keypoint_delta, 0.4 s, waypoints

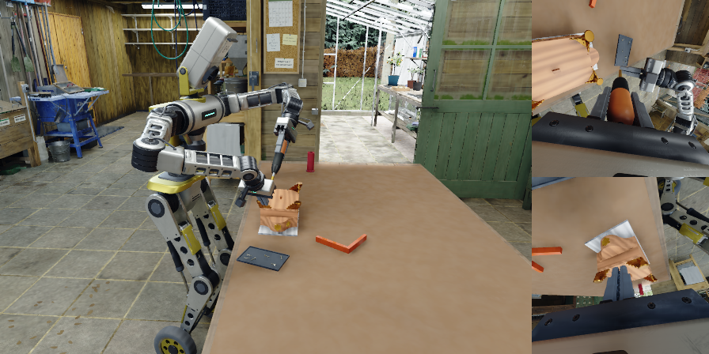R -3 499 1192, 25 77 59, -92 0 40, 2. L 53 358 1318, -27 75 -61, -36 -66 -66, 34. Base. Camera 646, 0 32 95, 100 0 0

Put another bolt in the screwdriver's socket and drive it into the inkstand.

R500496502497501503505501499 L500499500503507507496494494 B500500500
